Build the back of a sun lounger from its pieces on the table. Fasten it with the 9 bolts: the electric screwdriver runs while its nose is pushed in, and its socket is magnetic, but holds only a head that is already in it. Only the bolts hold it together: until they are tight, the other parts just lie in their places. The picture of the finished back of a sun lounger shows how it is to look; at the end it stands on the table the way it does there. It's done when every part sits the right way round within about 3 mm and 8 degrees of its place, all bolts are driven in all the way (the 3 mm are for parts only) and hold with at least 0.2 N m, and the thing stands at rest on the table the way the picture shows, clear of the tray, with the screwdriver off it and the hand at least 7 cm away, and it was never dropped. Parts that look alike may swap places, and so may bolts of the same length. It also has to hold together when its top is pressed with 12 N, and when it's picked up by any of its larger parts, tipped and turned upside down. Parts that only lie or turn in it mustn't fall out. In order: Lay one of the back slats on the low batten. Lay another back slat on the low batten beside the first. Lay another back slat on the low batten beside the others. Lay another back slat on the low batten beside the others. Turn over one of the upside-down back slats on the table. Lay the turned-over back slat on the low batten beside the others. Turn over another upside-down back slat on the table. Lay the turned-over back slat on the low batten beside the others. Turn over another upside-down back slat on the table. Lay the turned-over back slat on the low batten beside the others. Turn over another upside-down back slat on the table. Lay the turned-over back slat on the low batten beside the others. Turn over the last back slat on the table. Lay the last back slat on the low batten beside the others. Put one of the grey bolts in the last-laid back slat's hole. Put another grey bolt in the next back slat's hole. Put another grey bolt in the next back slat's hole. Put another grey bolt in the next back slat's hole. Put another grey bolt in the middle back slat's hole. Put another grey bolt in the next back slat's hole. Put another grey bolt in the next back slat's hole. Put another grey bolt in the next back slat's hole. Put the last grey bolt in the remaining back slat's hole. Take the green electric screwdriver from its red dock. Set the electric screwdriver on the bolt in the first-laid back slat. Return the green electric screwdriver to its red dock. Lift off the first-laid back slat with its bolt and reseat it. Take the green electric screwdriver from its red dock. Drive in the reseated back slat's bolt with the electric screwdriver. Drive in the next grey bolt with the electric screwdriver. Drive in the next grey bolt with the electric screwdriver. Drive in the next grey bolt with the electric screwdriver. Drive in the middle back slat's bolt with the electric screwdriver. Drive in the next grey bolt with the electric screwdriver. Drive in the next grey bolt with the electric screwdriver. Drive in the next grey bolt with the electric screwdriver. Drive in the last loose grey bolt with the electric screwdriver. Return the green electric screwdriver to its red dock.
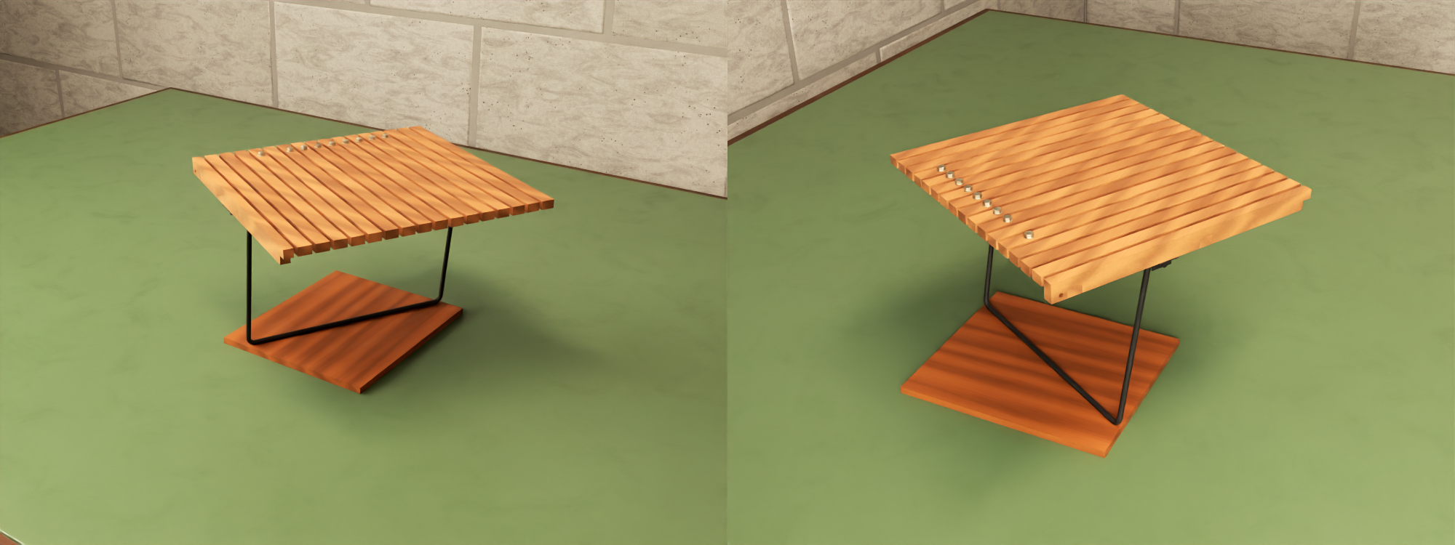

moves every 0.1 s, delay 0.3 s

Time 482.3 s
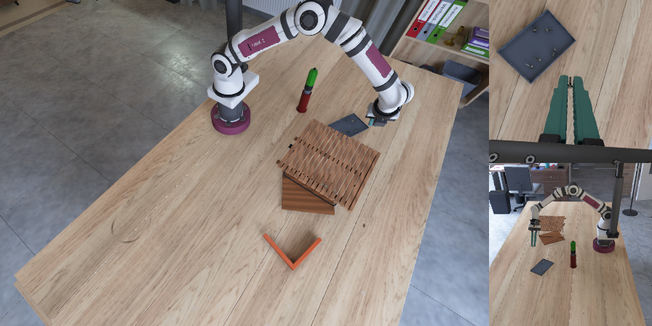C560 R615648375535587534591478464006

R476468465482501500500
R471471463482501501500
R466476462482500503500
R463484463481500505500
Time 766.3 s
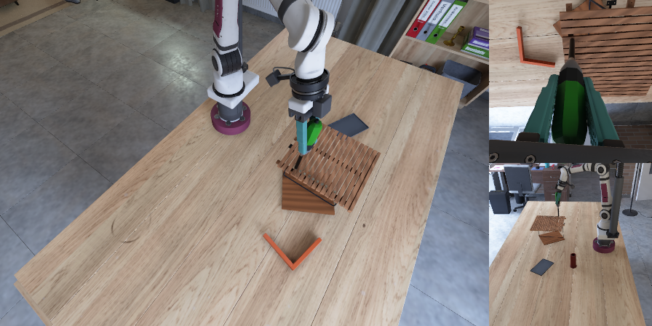C560 R539608324520596480571500570031

R499504499
R500506500
R501506500
R501505500
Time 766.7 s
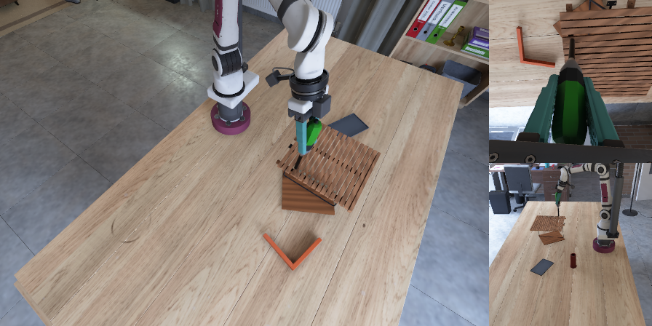C560 R538609324520596480571500570031

hold
hold
R500505500
hold
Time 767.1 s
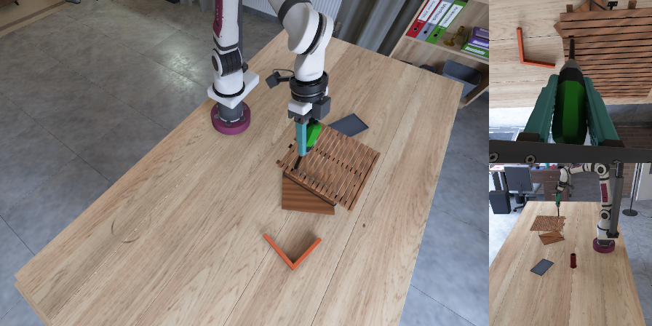C560 R538609324520596480571500570031

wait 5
R500506500
hold
hold
R500507500
hold
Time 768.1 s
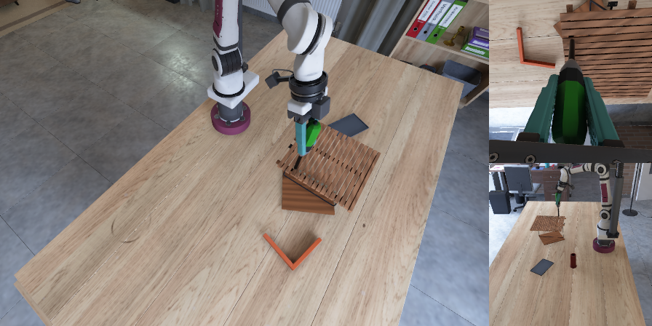C560 R538610324520596480571500570031

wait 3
R501507500
hold
hold
R501508500
hold
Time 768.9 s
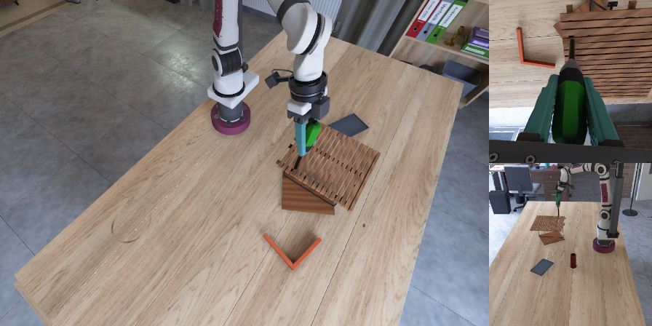C560 R538610324520596480571500570031

hold
hold
R500509500
hold
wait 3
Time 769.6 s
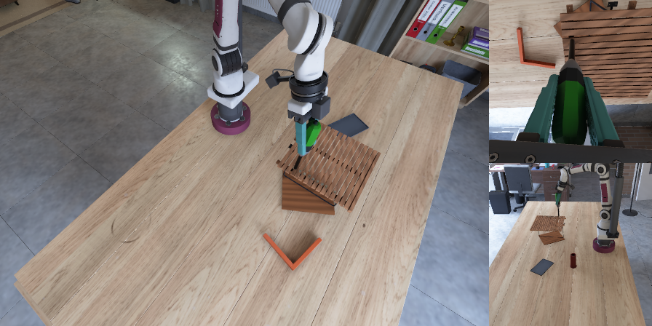C560 R538610324520596480571500570031

hold
hold
R501510500
hold
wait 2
